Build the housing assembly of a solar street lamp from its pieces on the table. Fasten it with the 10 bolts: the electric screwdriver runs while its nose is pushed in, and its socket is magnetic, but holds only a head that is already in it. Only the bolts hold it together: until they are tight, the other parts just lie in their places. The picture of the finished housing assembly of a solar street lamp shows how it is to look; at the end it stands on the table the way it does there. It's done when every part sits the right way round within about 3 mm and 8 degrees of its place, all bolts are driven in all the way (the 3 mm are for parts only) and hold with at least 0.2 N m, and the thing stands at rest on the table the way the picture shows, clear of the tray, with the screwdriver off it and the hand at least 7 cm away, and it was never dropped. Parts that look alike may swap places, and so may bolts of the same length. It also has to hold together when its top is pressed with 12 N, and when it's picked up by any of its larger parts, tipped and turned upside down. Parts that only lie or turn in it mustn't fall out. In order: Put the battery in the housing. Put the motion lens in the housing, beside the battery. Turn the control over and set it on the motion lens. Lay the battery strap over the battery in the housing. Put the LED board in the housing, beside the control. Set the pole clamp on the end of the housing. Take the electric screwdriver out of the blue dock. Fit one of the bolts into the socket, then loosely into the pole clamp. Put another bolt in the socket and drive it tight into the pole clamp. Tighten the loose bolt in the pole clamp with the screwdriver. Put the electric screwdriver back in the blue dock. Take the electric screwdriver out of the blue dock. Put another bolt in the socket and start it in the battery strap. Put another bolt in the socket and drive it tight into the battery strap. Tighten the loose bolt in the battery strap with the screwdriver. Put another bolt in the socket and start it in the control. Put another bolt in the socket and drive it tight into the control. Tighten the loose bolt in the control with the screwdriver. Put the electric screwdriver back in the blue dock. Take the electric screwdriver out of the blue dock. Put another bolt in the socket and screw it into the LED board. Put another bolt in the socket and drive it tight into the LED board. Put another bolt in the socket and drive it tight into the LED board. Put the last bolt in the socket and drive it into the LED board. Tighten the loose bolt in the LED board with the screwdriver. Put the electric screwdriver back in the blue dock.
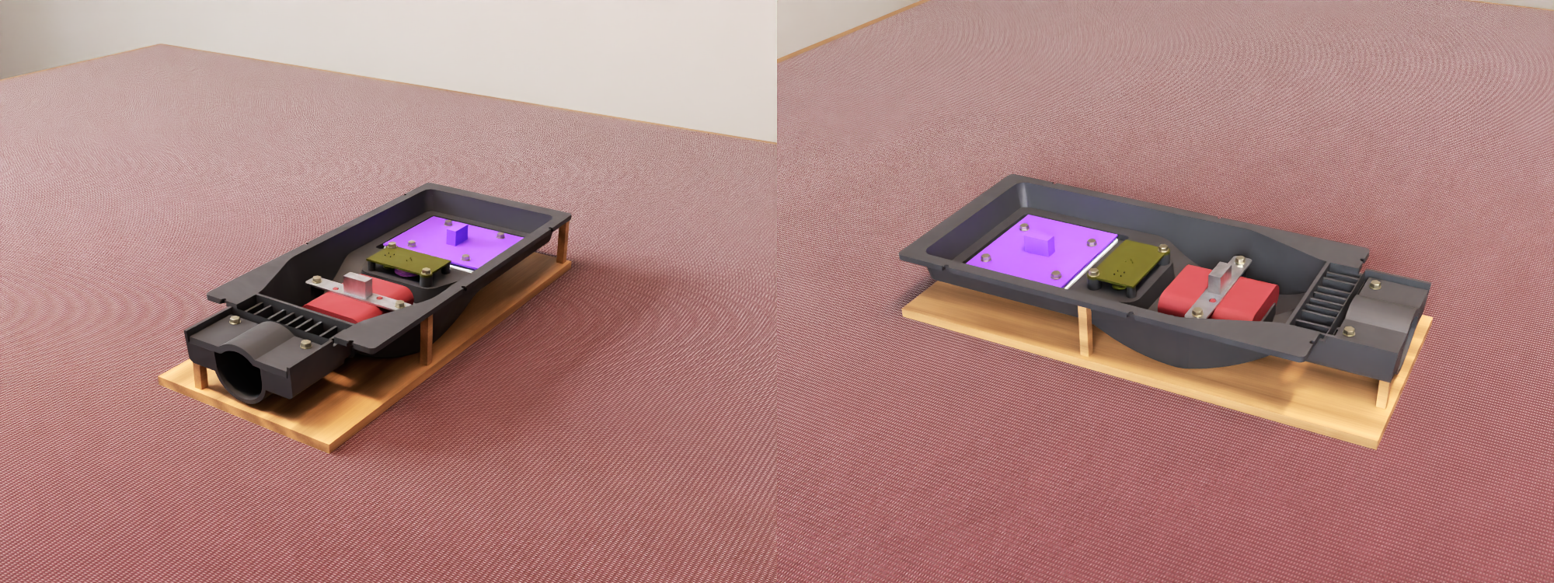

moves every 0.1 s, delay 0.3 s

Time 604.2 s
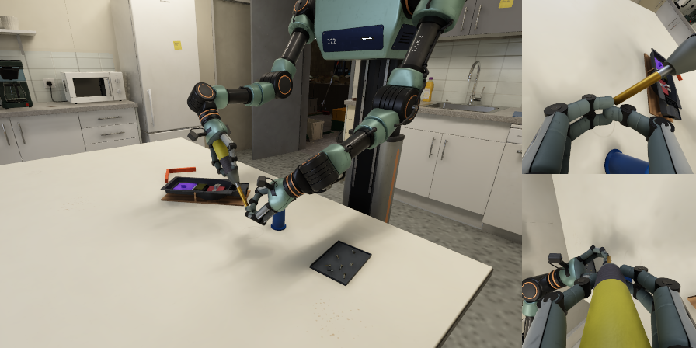C520 R477566441534579448450561561028t500477646i512522646m488522646e514513527 L489591430430561537503452588000t500501627i512498631m488498630e591522452

Lt500507501i500494499m500495499
Lt500511502i500491500m500492500
Li500491501m500493501
R501498501 L501499501t500507503
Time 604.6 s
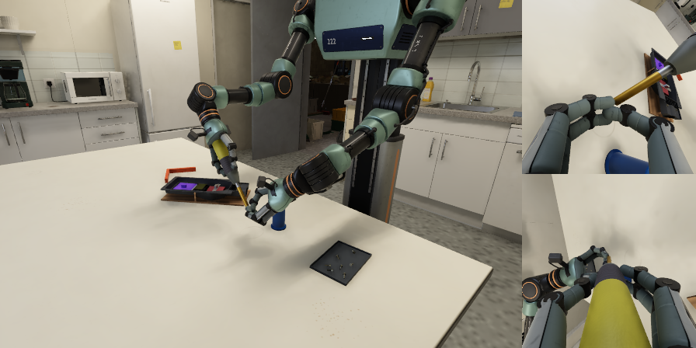C520 R477566442534579448450561561028t500477646i512522646m488522646e514513527 L489591430430561537504452587000t500501627i512499630m488498630e591522452

Li500498500
hold
hold
L501500500
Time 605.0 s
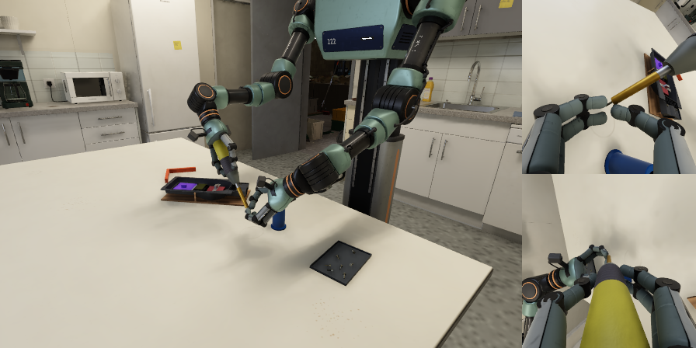C520 R477566441533579448450561561028t500477646i512522646m488522646e514513527 L489591430430561537504452588004t500511629i512489631m488490630e591522452

L502501500
L503502499
L504502499
L504502498
L504502498
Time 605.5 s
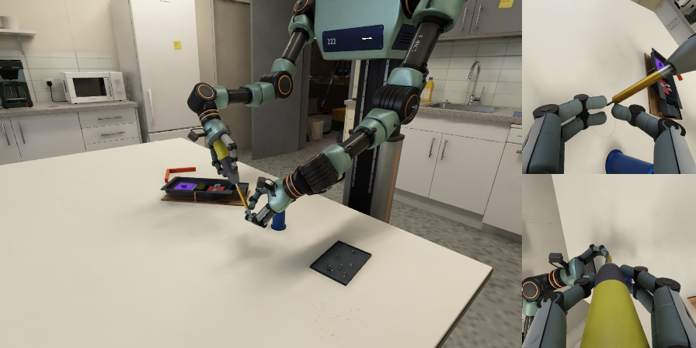C520 R477566441533579448450561561028t500477646i512522646m488522646e514513527 L489591430430561537504452588005t500512630i512489631m488490630e591521451

L503503497
L503502498
hold
hold
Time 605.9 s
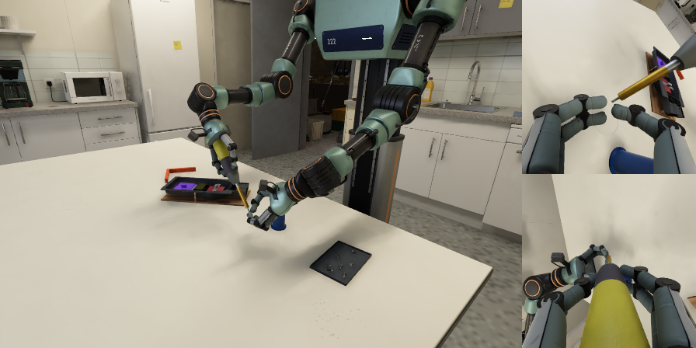C520 R477566441534579448450561561028t500477646i512522646m488522646e514513527 L490593429430561537504452588005t500512630i512489631m488490630e591521450

L501499501
hold
hold
hold
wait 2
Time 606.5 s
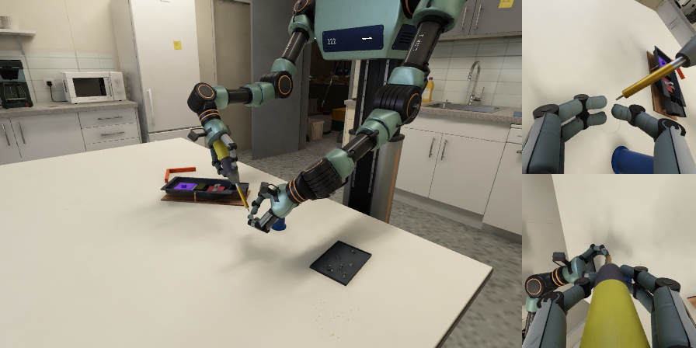C520 R477566441534579448450561561028t500477646i512522646m488522646e514513527 L491594428430561537504452588005t500512630i512489631m488490630e590521449

hold
hold
hold
hold
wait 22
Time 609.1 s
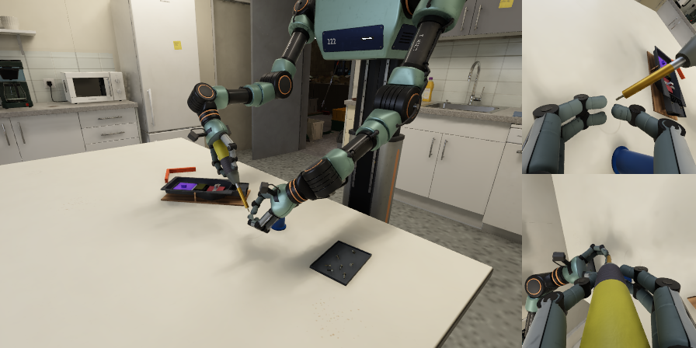C520 R477566441534579448450561561028t500477646i512522646m488522646e514513527 L491594428430561537503452588005t500512630i512489631m488490630e590521449

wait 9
L501498501
R497497510503500502500 L508492498499500500500
R493497521506500505500 L516486495499501499500t500501500i500499500m500498500
R488497533510500509500 L524489495496504496500
R485497541513500511500 L528498496492508493500t500501500i500499500
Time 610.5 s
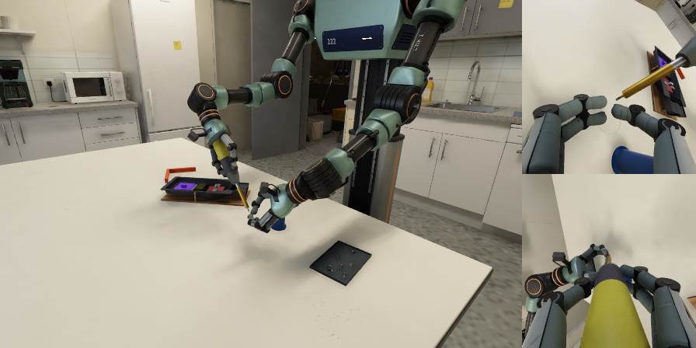C520 R477566441534579448450561561028t500477646i512522646m488522646e514513527 L491594428430561537503452588005t500512630i512489631m488490630e590521449

R482496545514500512500 L529507497489510491500
R481497546515500512500 L529510495489511490500
R481497547516499513500 L530510493488511489500
R483496546516499513500 L531510492488510488500
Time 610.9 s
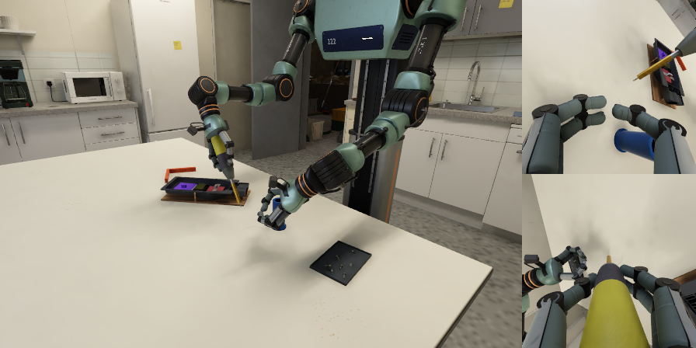C520 R472566453525588459444547568028t500477646i512522646m488522646e516516531 L499591426435567536506457590007t500513630i512489631m488488630e598524451

R483497546516500513500 L533509491489509488500
R484498545515500512500 L534506490489509488500
R485500541514500511500 L536504488489509487500
R488503533511500508500 L537503486488508486500
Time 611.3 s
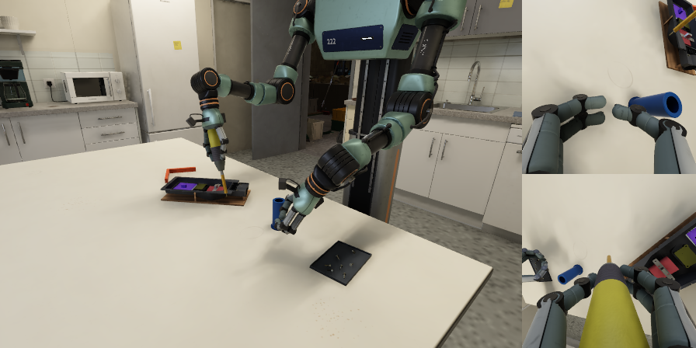C520 R464566473508597479437521575028t500477646i512522646m488522646e518519537 L512597423452581532515471595007t500513630i512488631m488488630e601525452

R493506520507500505500 L538501483488507485500
R498509509 L538500482489506485500
R502506502 L537497481489506485500
R502501500 L537496483489505485500
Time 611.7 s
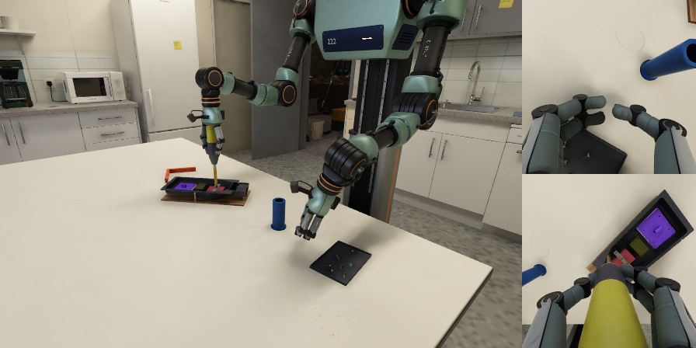C520 R458567489495600496436500577028t500477646i512522646m488522646e520522542 L525600418468591525522482596007t500513630i512488631m488488630e606526453

R501498500 L532500485491504487500
L523507489493502491500
L514512493496501494500
L505513498
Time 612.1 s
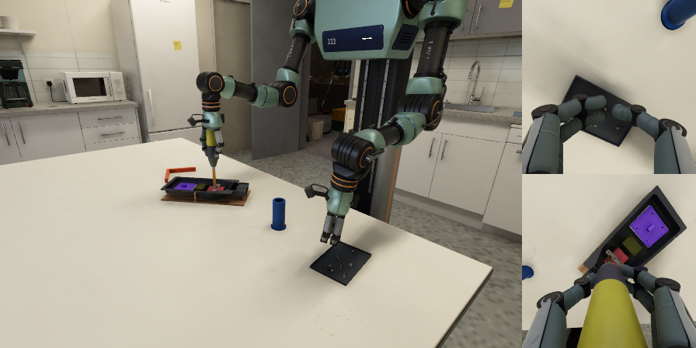C520 R457570492492600500436495577028t500477646i512522646m488522646e520522543 L543601409492599509528494596007t500513630i512488631m488488630e610527454

L501509500
hold
L500499501
Rt500524490
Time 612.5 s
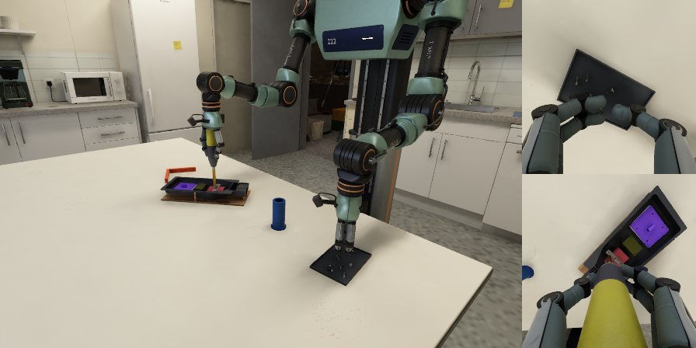C520 R457570492492600500436495577028t500477646i512522646m488522646e520522543 L550605405501600503530497595007t500513630i512488631m488488630e610527454

Rm500482494
hold
hold
hold
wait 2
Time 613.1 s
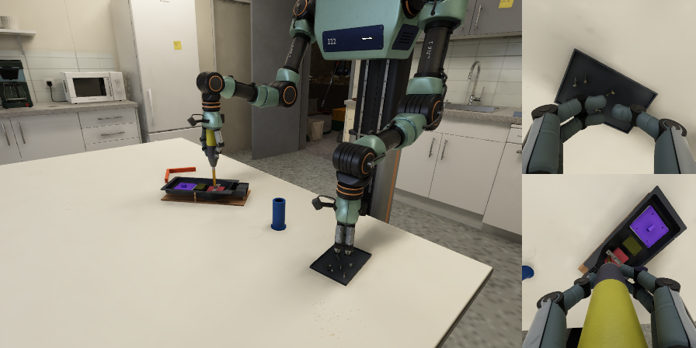C520 R457570492492600500436495577028t500477646i512522646m488522646e520522543 L550606405501600503530497595007t500513630i512488631m488488630e609527454

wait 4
R501498500
R499499499
R498500497
R498500497
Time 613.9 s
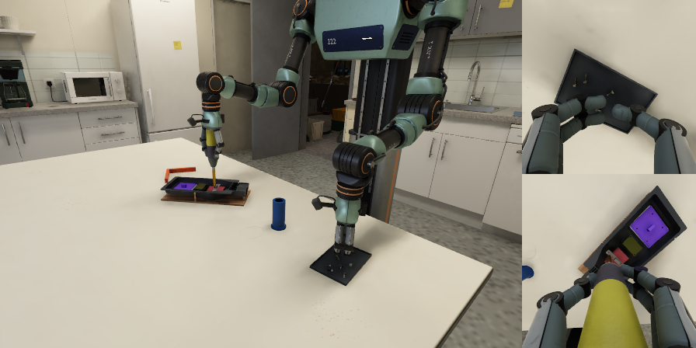C520 R456570492492600500436495577028t500477646i512522646m488522646e520522543 L550606405501600503530497595007t500513630i512488631m488488630e609527454

R499501498
R500502499
R501501500
R501500501
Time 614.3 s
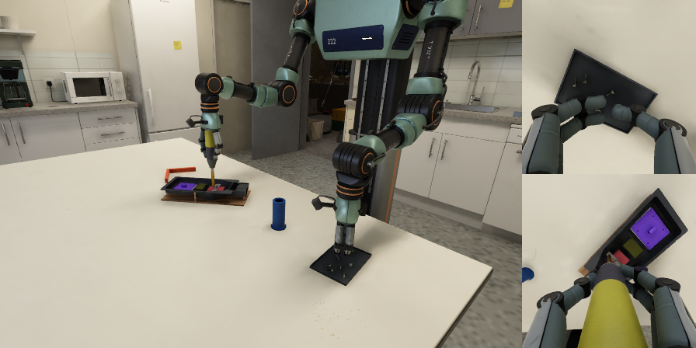C520 R455571491492600500436495577028t500477646i512522646m488522646e520522542 L550606405501600503530497595007t500513630i512488631m488488630e609527454

R501500501
R501500501
R501500501
R501500501
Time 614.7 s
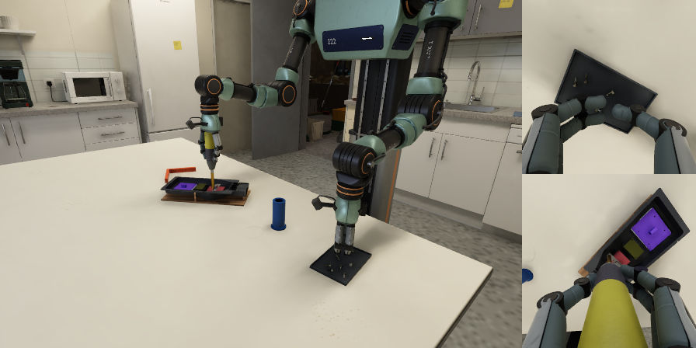C520 R455573491492600500436495577028t500477646i512522646m488522646e520522541 L550606405501600503530497595007t500513630i512488631m488488630e609527454

R501500501
hold
R501498501i500481493
hold
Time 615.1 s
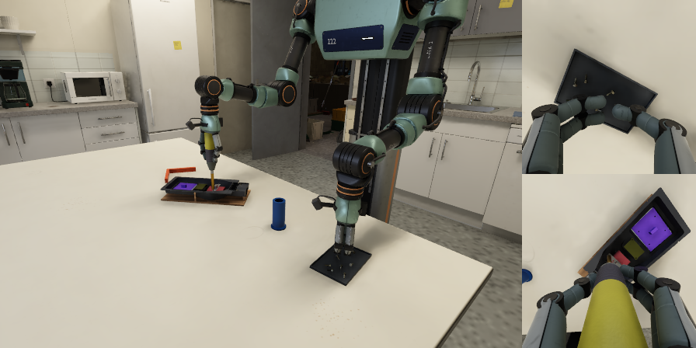C520 R455573491492600500436495577028t500477646i512522646m488522646e520522541 L550606405501600503530497595007t500513630i512488631m488488630e609527454

hold
hold
hold
hold
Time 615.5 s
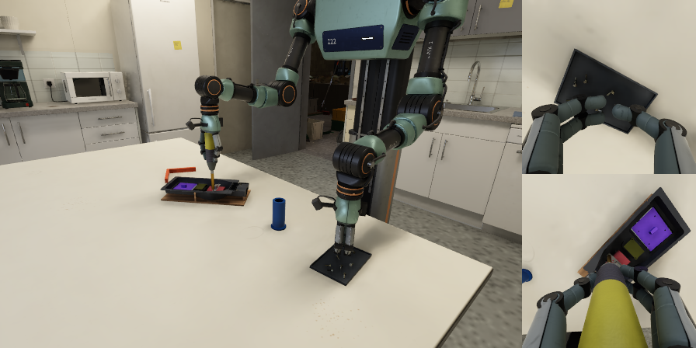C520 R455573491492600500436495577028t500477646i512522646m488522646e520522541 L550606405501600503530497595007t500513630i512488631m488488630e609527454

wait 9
R501496501
R501495501
hold
hold
hold
hold
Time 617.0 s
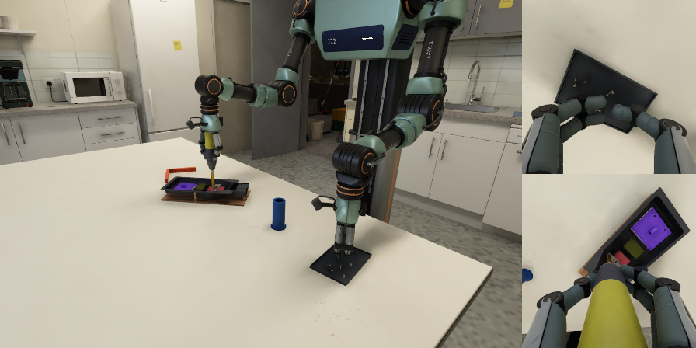C520 R455573491492600500436495577028t500477646i512522646m488522646e520522542 L550606405501600503530497595007t500513630i512488631m488488630e609527454

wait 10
R501498501
R501499501
R501500501
R501501501
hold
R501500501
R501500501
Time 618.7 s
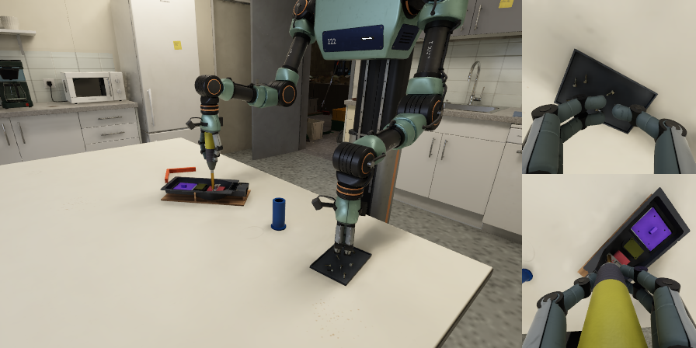C520 R455573491492600500436495577028t500477646i512522646m488522646e520522542 L550606405501600503530497595007t500513630i512488631m488488630e609527454

hold
hold
hold
hold
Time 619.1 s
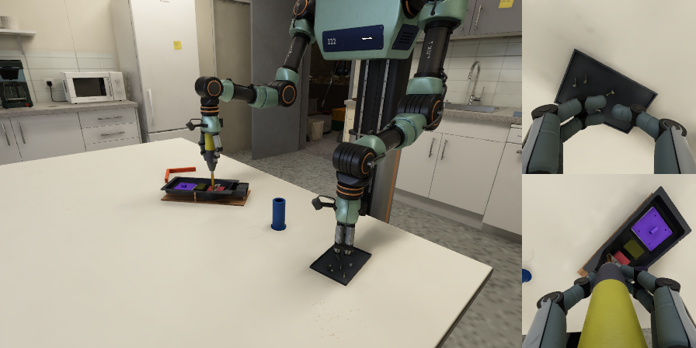C520 R455574491492600500436495577028t500477646i512522646m488522646e520522542 L550606405501600503530497595007t500513630i512488631m488488630e609527454

R501498501
hold
R502499501
hold
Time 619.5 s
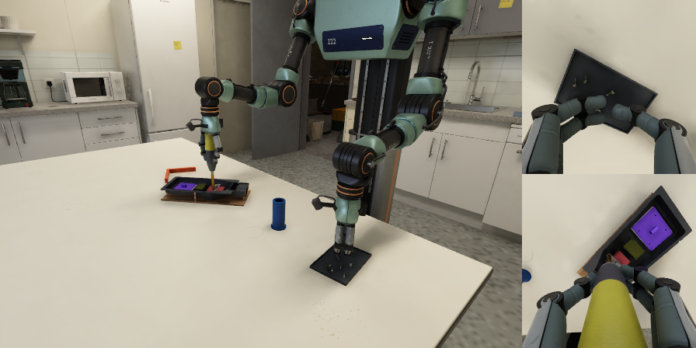C520 R455574491492600500436495577028t500477646i512522646m488522646e520522542 L550606405501600503530497595007t500513630i512488631m488488630e609527454

R501499501
R501499501
R501500501
hold
R501500501
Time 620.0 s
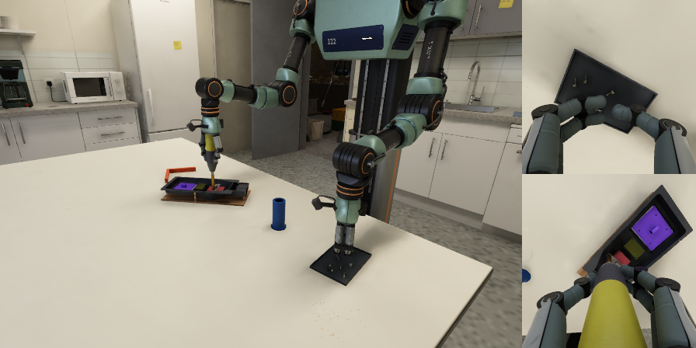C520 R456575491492600500436495577028t500477646i512522646m488522646e520522542 L550606405501600503530497595007t500513630i512488631m488488630e609527454

R501498501
hold
hold
hold
hold
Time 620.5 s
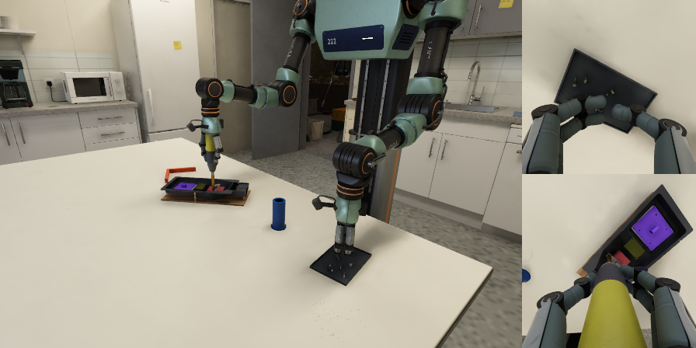C520 R456575491492600500436495577028t500477646i512522646m488522646e520522542 L550606405501600503530497595007t500513630i512488631m488488630e609527454

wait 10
R501500500
hold
R501501500
R501502501
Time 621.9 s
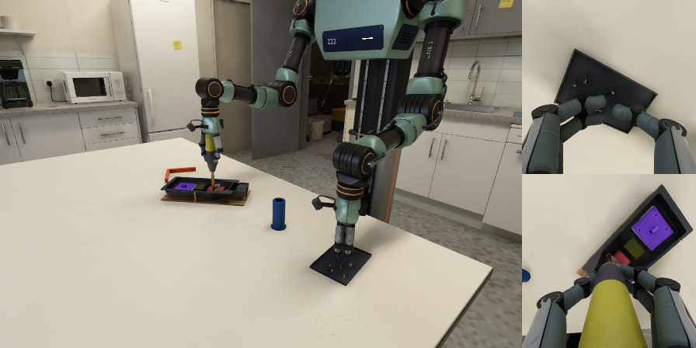C520 R456575491492600500436495577028t500477646i512522646m488522646e520522542 L550606405501600503530497595007t500513630i512488631m488488630e609527454

hold
R500502502
hold
R501502501
R501502501
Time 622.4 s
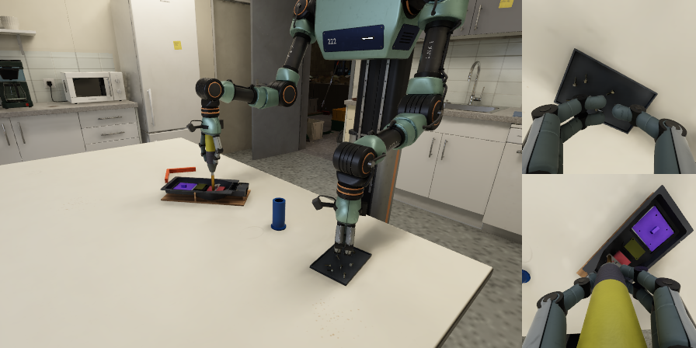C520 R456575491492600500436495577028t500477646i512522646m488522646e520522542 L550606405501600503530497595007t500513630i512488631m488488630e609527454

hold
hold
hold
hold
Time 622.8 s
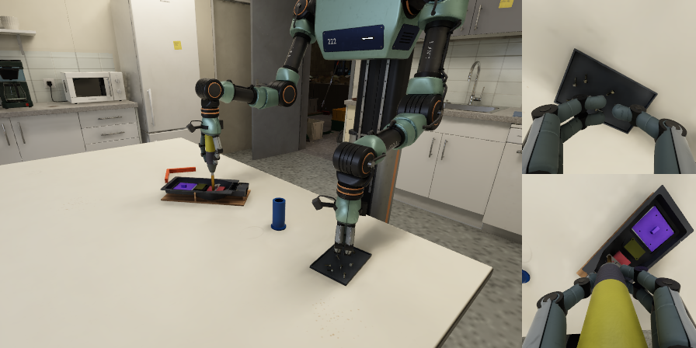C520 R455575491492600500436495577028t500477646i512522646m488522646e520522542 L550606405501600503530497595007t500513630i512488631m488488630e609527454

hold
hold
hold
hold
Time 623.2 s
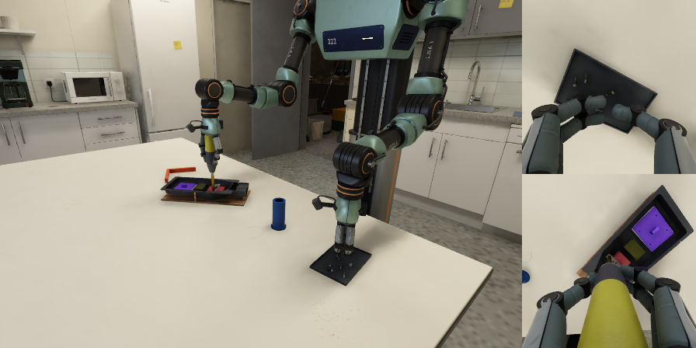C520 R455575491492600500436495577028t500477646i512522646m488522646e520522542 L550606405501600503530497595007t500513630i512488631m488488630e609527454

hold
hold
hold
hold
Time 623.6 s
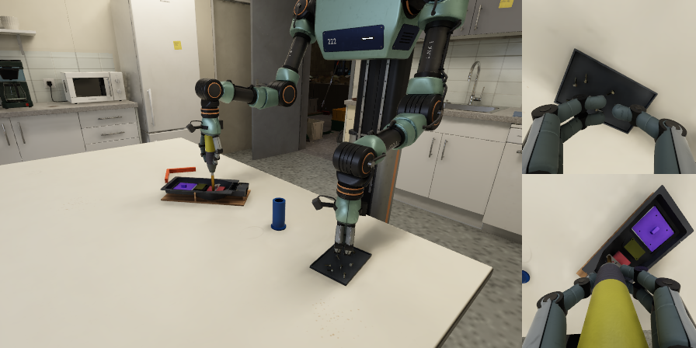C520 R455575491492600500436495577028t500477646i512522646m488522646e520522542 L550606405501600503530497595007t500513630i512488631m488488630e609527454

hold
Rt500525490
hold
R502502502
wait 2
R501502501
hold
Ri500481494
hold
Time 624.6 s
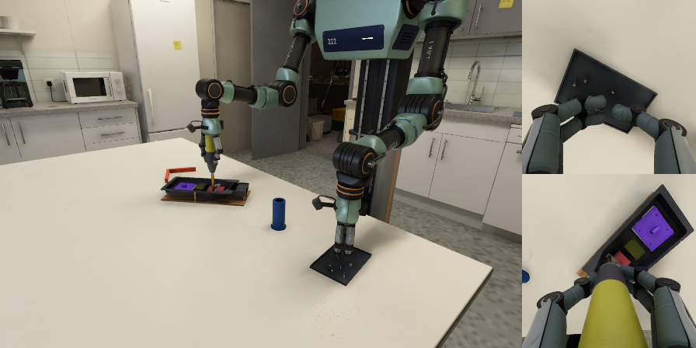C520 R455575491492600500436495577028t500477646i512522646m488522646e520522542 L550606405501600503530497595007t500513630i512488631m488488630e609527454

hold
hold
hold
hold
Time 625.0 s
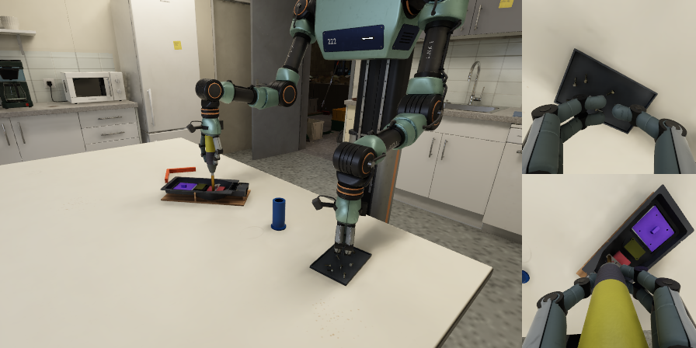C520 R455576491492600500436495577028t500477646i512522646m488522646e520522542 L550606405501600503530497595007t500513630i512488631m488488630e609527454

hold
hold
hold
hold
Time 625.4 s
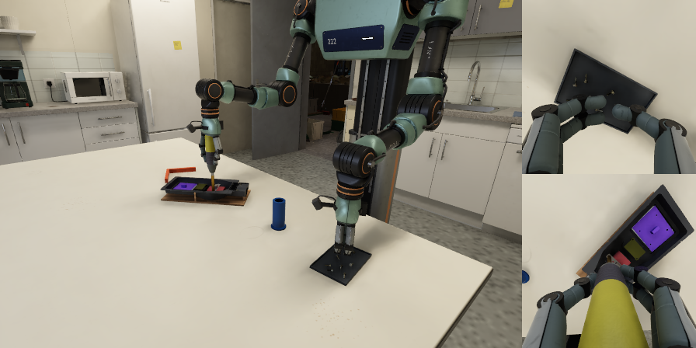C520 R455576491492600500436495577028t500477646i512522646m488522646e520522542 L550606405501600503530497595007t500513630i512488631m488488630e609527454

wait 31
R501501502 L500501501500501500500
R499500504498500498500 L500508500500503500500
R496500508495500496500 L501514500500506500500
R492500512491500493500 L501516500500506500500
R489501515488500490500 L501515501500505501500
R487502518486500488500 L501512501
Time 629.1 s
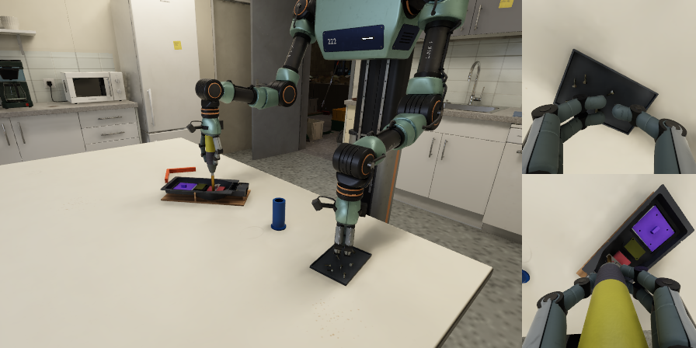C520 R455575491493600499436496577028t500477646i512522646m488522646e519522543 L550608405501600503531497595007t500513630i512488631m488488630e609527453

R487504518485500488500i500481493 L501509501
R488505518486500488500
R490505516487500489500 Lt500495500i500505500m500504500
R492503512490500492500
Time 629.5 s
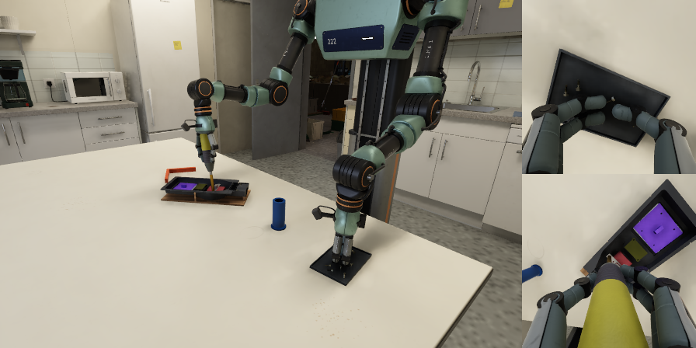C520 R452576496505599484437515576028t500477646i512523646m488522646e511521553 L550614405501600503538497593007t500513630i512488631m488488630e607526452

R495499507493500495500
R498493502i500480493 Lt500496501i500504501m500504501
R500490500 Lm500504501
R502491500t500524490 L502498500t500499499i500502499m500501500
